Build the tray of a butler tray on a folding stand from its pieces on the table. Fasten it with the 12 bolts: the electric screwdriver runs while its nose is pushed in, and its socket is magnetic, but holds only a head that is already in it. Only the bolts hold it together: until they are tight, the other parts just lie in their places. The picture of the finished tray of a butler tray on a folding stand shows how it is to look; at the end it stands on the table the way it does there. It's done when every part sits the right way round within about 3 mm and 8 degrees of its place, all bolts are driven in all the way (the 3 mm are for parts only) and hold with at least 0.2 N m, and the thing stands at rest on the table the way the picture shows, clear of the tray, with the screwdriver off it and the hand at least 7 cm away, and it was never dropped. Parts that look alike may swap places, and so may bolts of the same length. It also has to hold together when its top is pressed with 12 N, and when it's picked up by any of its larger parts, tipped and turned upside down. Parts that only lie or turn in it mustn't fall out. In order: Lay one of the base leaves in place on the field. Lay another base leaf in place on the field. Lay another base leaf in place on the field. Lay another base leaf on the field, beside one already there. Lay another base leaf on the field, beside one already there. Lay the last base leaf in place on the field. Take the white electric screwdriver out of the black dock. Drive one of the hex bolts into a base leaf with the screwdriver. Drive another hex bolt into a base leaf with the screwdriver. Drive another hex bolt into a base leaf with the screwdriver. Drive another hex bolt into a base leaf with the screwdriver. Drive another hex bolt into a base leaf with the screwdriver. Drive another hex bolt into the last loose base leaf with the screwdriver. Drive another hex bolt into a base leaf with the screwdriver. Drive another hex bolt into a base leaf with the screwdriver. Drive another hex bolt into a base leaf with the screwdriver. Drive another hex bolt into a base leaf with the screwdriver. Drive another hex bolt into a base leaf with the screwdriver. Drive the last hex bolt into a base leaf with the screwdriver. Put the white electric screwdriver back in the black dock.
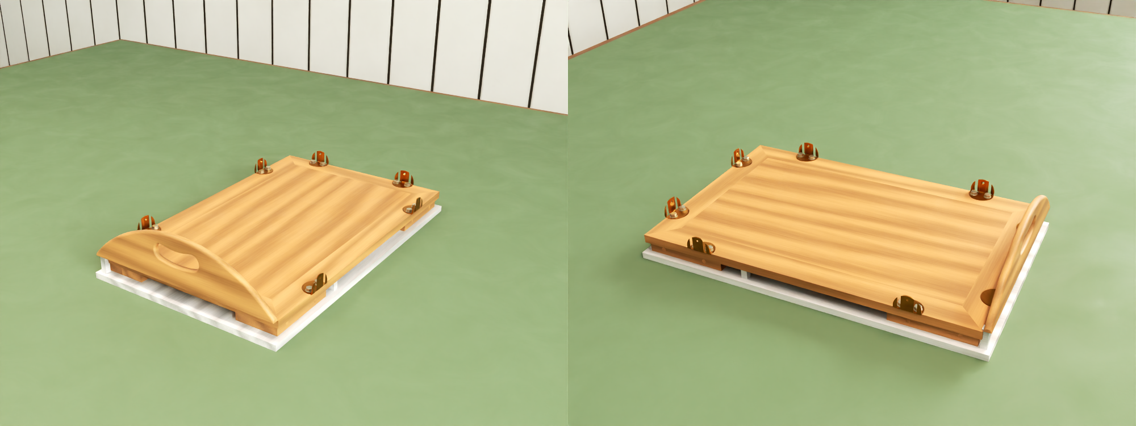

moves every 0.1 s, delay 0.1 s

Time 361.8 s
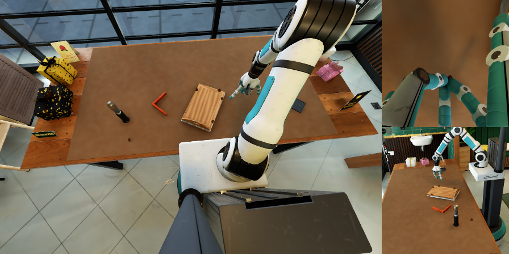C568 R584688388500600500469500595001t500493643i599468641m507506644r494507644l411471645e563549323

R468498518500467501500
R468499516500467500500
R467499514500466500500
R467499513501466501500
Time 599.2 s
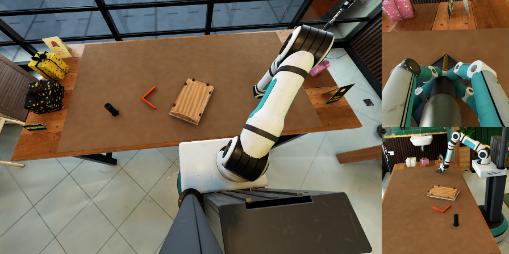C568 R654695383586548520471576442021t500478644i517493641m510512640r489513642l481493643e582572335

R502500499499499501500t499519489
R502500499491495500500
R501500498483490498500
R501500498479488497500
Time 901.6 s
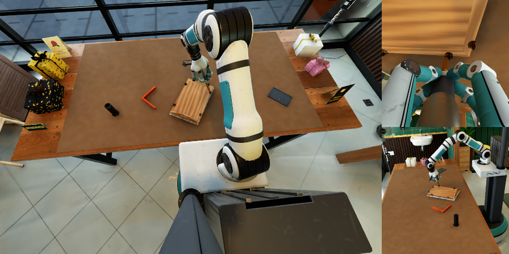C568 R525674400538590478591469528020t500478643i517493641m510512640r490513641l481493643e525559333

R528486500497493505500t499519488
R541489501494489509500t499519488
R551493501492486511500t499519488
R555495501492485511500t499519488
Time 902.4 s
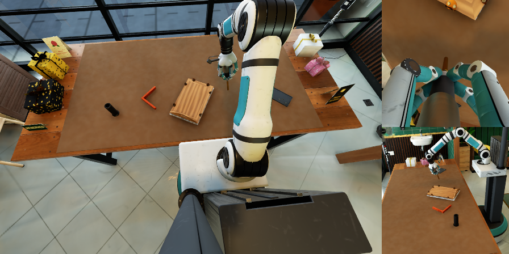C568 R564669401520594474576501565020t500478643i517493641m510512640r490513641l481493643e548553331

R554495498498483510500t499519488
R554497498499483510500t499519488
R554498497500482509500t499519488
R554497495501481508500t499519488
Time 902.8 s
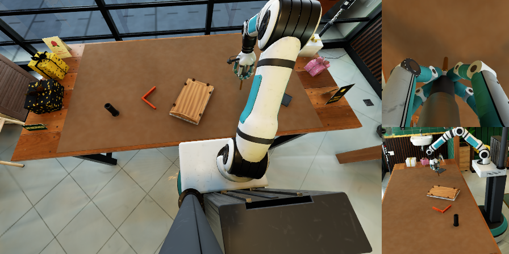C568 R590668400512597477552513584020t500478643i517493641m510512640r490513641l481493643e559554329

R553497494502481508500t499519488
R553498496502480508500t499519488
R553498495503479506500t499519488
R552497493504479505500t499519488
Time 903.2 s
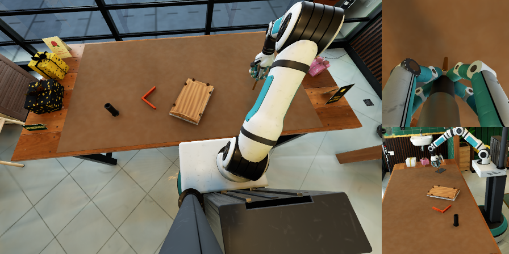C568 R610668398507598483527515595020t500478643i517493641m510512640r490513641l481493643e571555327

R551497492504478505500t499519488
R552498493504477504500t499519488i477506483
R551501493504477503500t499519488
R547504494504478502500t499519488
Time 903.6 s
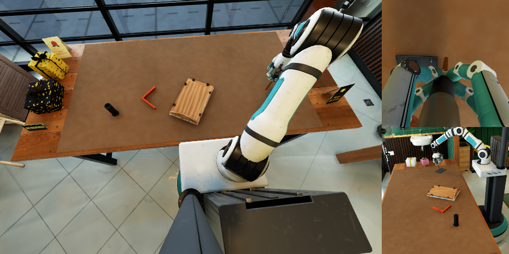C568 R633668395504599491493509599020t500478643i517493641m510512640r490513641l481493643e582559325

R537508495503483501500t499519488
R524512496502489500500t499519488
R513513498501494500500t499519488
R504512500499498500500t499519488
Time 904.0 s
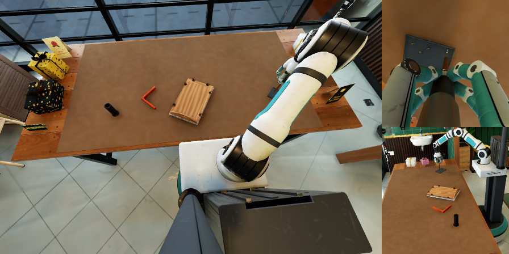C568 R645674394503600495474506596020t500478643i517493641m510512640r490513641l481493643e588564325

R501508501499500500500t499519488
Rt499519488
Rt499519488
Rt499519488
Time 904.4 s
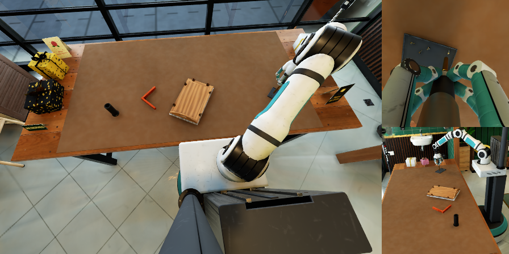C568 R645676395503600494474507596020t500478643i517493641m510512640r490513641l481493643e589566326

Rt499519488
Rt499519488
Rt499519488
Rt499519488
Rt499519488
Rt499519488
Rt499519488
Rt499519488
Rt499519488
Rt499519488
Rt499519488
Rt499519488
Rt499519488
Rt499519488
Rt499519488
Rt499519488
Rt499519488
Rt499519488
Rt499519488r511483487
Rt499519488
Rt499519488
Rt499519488
Rt499519488
Rt499519488
Rt499519488
Rt499519488
Rt499519488
Rt499519488
Rt499519488
Rt499519488
Rt499519488
Rt499519488
Rt499519488
Rt499519488
Rt499519488
R497500497t499519488
R494502494501500500500t499519488
R494504494t499519488
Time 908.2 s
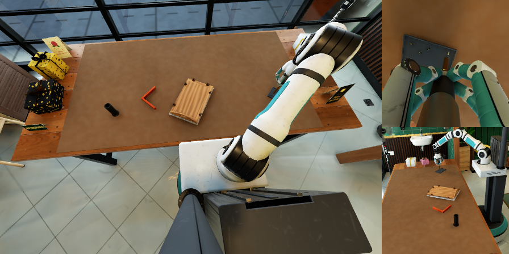C568 R644677394503600494474507596020t500478643i517493641m510512640r490513641l481493643e589565325

R496505495t499519488m488483485
R497505497t499519488
R498503499t499519488
R499502499t499519488
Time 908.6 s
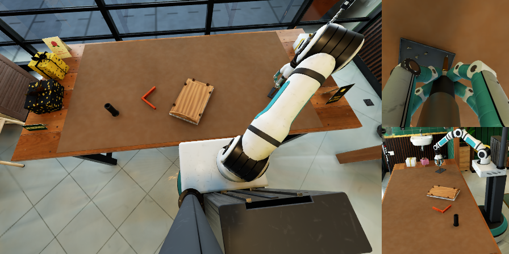C568 R643680393503600494474506596020t500478643i517493641m510512640r490513641l481493643e589565326

R499501498t499519488
R499500498t499519488
Rt499519488
R500499500500507500500t499519488
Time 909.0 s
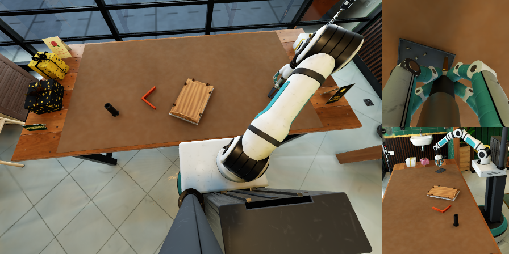C568 R643681392503600494474506596020t500478643i517493641m510512640r490513641l481493643e589566326

R502499502500519500500t499519488
R503499504500527500500t499519488
R504499505500529500500t499519488
R504499505500529500500t499519488
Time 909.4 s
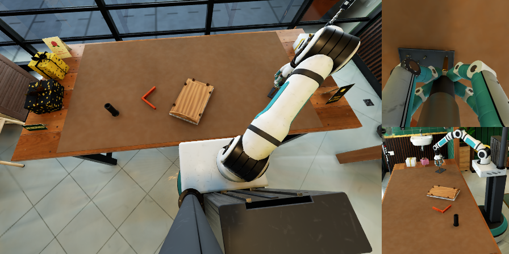C568 R645681394501600493509507599020t500478643i517493641m510512640r490513641l481493643e590569327

R504499504500530499500t499519488
R504499504500530499500t499519488
R504499504501529500500t499519488
R503499504501529500500t499519488
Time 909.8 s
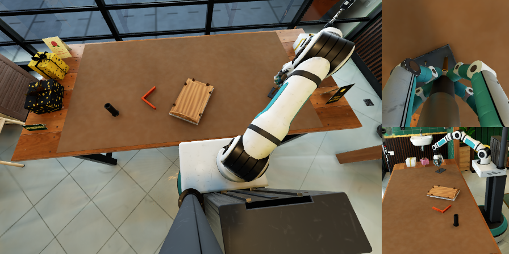C568 R647681397498600493552507585020t500478643i517493641m510512640r490513641l481493643e592572328

R503499504500529500500t499519489
R503499505500529500500t499519489
R504499504501530500500t499519488
R504499504501530499500t499519488
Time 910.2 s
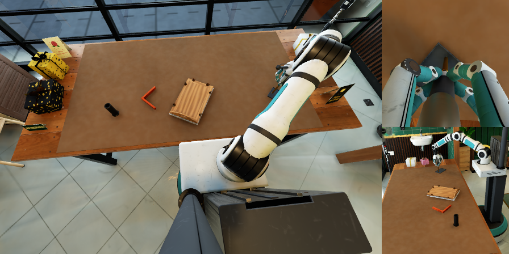C568 R649681399495600495587507549020t500478643i517493641m510512640r490513641l481493643e594576329

R504498504500529499500t499519488
R504498504500529500500t499519488
R504498503501529500500t499519488
R504498503501529500500t499519488
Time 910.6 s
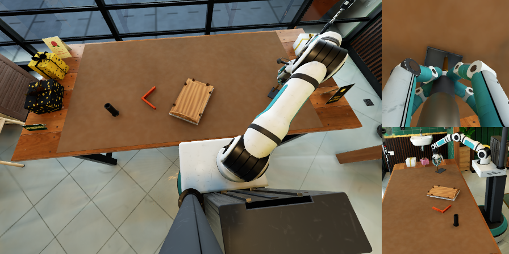C568 R650681401494600497600506507020t500478643i517493641m510512640r490513641l481493643e595578329

R503498504500530500500t499519488
R503498504500530499500t499519488
R503498504500529499500t499519488
R503498503500529500500t499519488
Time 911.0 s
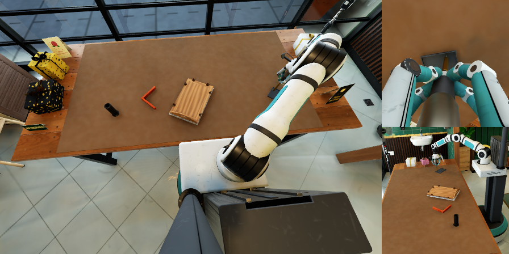C568 R652681403494600499595506468020t500478643i517493641m510512640r490513641l481493643e596580330

R503498503501529500500t499519488
R502498504501523500500t499519488
R500498506500511500500t499519488
R498499506t499519488
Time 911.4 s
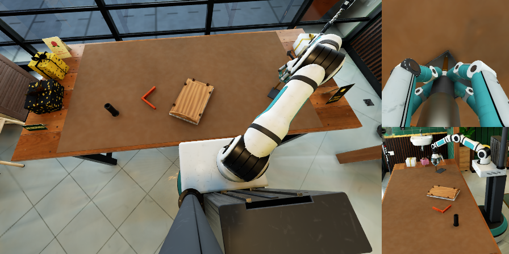C568 R653681406493600501580506440020t500478643i517493641m510512640r490513641l481493643e597582330

R498499505t499519488
R498499502t499519488
Rt499519488
R499498499t499519488
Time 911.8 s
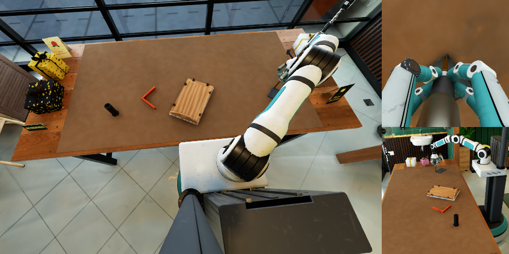C568 R653681407494600501580506440020t500478643i517493641m510512640r490513641l481493643e596584331

R500496499t499519488
R500494498t499519488
R499491498t499519488
R502492494504500503500t499519488
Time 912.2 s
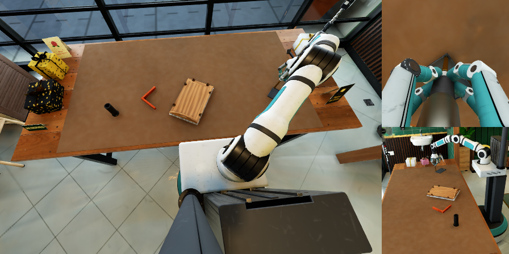C568 R653679407493600501580506440020t500478643i517493641m510512640r490513641l481493643e596583331

R509496488509500508500t499519488
R514500482513501512500t499519488
R513502480515501514500t499519488
R511503479516502513500t499519488
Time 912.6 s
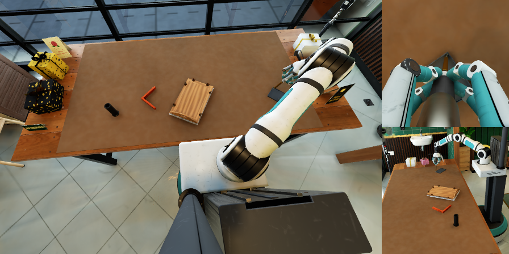C568 R657680401478596518576529442020t500478643i517493641m510512640r490513641l481493643e603581323

R509505478518503512500t499519488
R508507478519504512500t499519489i477506484r510482487
R507509478519505511500t499519489
R505510478518506509500t499519488
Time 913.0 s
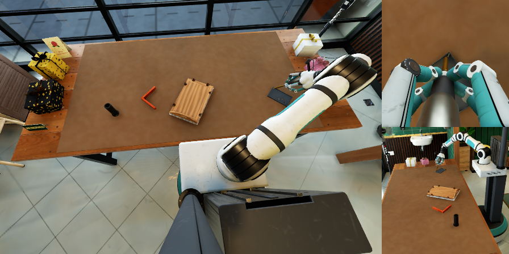C568 R660683393464582545566556450020t500478643i517493641m510512640r490513641l481493643e611580314

R502511479518508508500t499519488
R500511479517509507500t499519488
R497512480516510505500t499519488
R494511483515511504500t499519488
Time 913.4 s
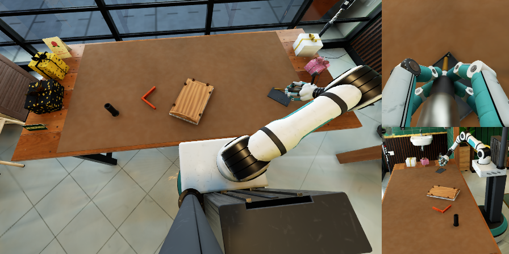C568 R661688386465563569553574459020t500478643i517493641m510512640r490513641l481493643e616580306

R491510484514512503500t499519488
R489508485513513501500t499519488
R487507487511514499500t499519488
R489505491507511498500t499519488
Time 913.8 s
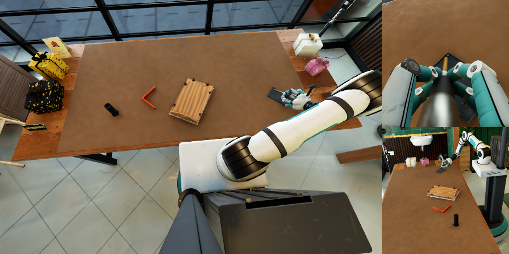C568 R657692380479547585544583465020t500478643i517494641m510512640r490513641l481493643e617579301

R494502495503505499500t499519488
Rt499519488
Rt499519488
R499498500499500500500t499519488
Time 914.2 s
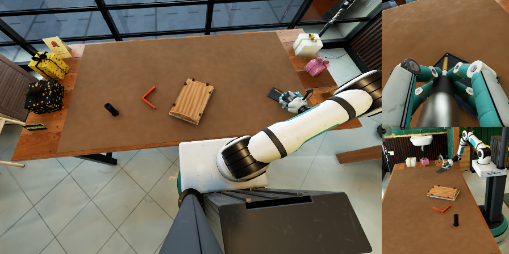C568 R656693379483545588544583465020t500478643i517494641m509512640r490513641l481493643e617578301

Rt499519488
Rt499519488
Rt499519488r511482486
Rt499519489
Rt499519488
Rt499519488
Rt499519488
Rt499519488
Rt499519489
Rt499519489
Rt499519489
Rt499519488
Rt499519488
Rt499519488
Rt499519488
Rt499519489
Rt499519489
Rt499519489
Rt499519488
Rt499519488
Rt499519488
Rt499519489
Rt499519489
Rt499519489
Rt499519488
Rt499519488
Rt499519488
Rt499519489
Rt499519489
Rt499519489
Rt499519488
Rt499519488
R498499500500501500500t499519488
R496501502500503500500t499519489
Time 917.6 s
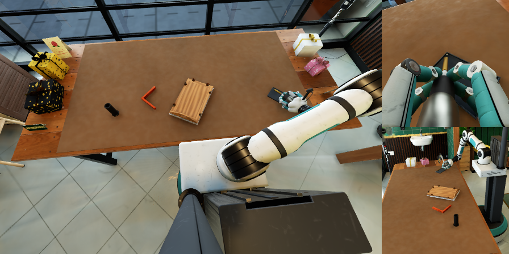C568 R656693379484546587543583465020t500478643i517494641m510512640r490513641l481493643e617578301

R495501504500505499500t499519489
R495501505500505499500t499519489
R496501504500504500500t499519488
R498501503t499519488
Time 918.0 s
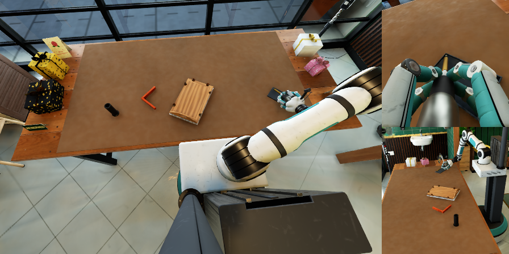C568 R654694382490546588541583462020t500478643i517494641m510512640r490513641l481493643e616577303

R499500502t499519488
Rt499519488
Rt499519489
R500498499t499519489
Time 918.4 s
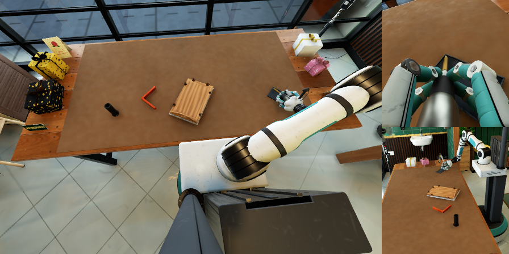C568 R654695383490546588541583462020t500478643i517494641m510512640r490513641l481493643e615577304

Rt499519488
Rt499519488
Rt499519488
Rt499519488
Rt499519489
Rt499519489
Rt499519488
Rt499519488
Rt499519488
Rt499519488
Rt499519489
Rt499519489
Rt499519488
R499500501t499519488
R499501502t499519488
R499500502t499519488l526505482
R499500502t499519488
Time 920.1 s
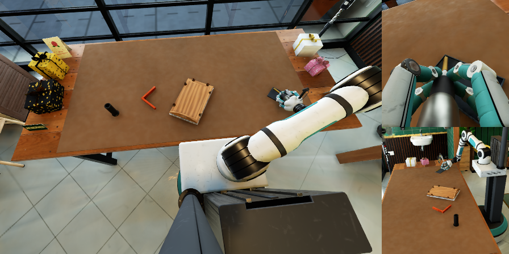C568 R654695383490545589541583462020t500478643i517493641m510512640r490513641l481493643e616578304

R499501502t499519488
R498501501499501502500t499519489
R497501501499506510500t499519489
R497501501498511518500t499519489
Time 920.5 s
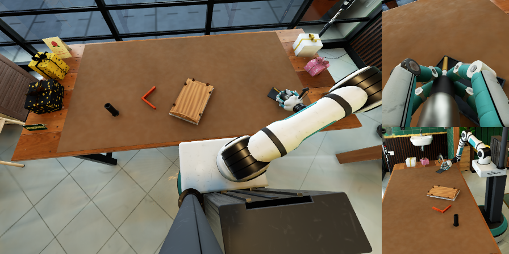C568 R654695384490545589538584461020t500478643i517493641m510512640r490513641l481493642e616579305

R497500500498513522500t499519488
R498500500497513522500t499519489
R498500500497512522500t499519489
R498500500498511519500t499519489
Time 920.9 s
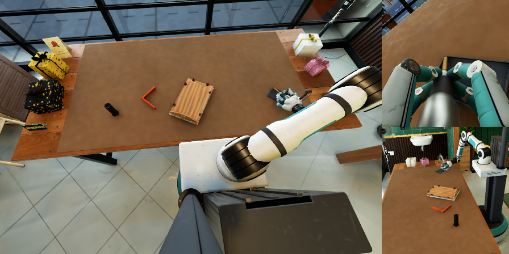C568 R654695384493544590501590456020t500478643i517493641m510512640r490513641l481493643e616578305

R498500500498507511500t499519489
Rt499519489
R499499501t499519488
R499498501t499519488
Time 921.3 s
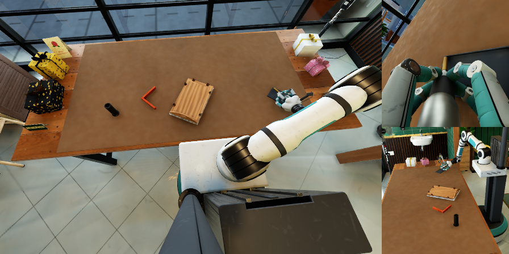C568 R654695384493544590485588456020t500478644i517493641m510512640r490513641l481493643e616578305

R499497502t499519489
R499497501t499519489
R499496498t499519489
R500496495t499519489
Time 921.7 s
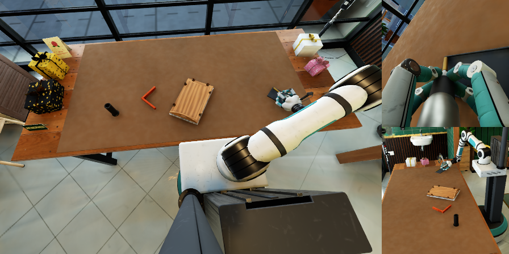C568 R653695384493544589485588455020t500478643i517494641m510512640r490513641l481493643e615577305

R500496492t499519489l526504482
R500496490t499519489
R500496491t499519489
R500497493t499519488
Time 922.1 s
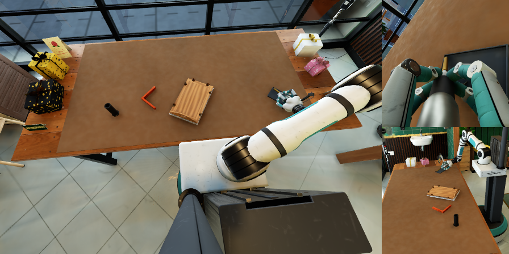C568 R654694381494545589485588455020t500478644i517494641m510512640r490513641l481493643e615576303

R500498496t499519488
Rt499519488
R499498499t499519489
Rt499519489
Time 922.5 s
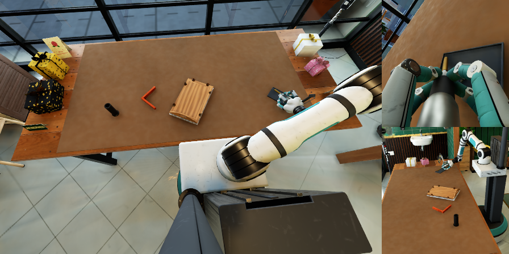C568 R654694380494545589485588455020t500479644i517494641m510512640r490513641l481493643e615576302

Rt499519489
Rt499519488
Rt499519488
Rt499519488
Rt499519488
Rt499519489
Rt499519489
Rt499519488
Rt499519488
Rt499519488
Rt499519488
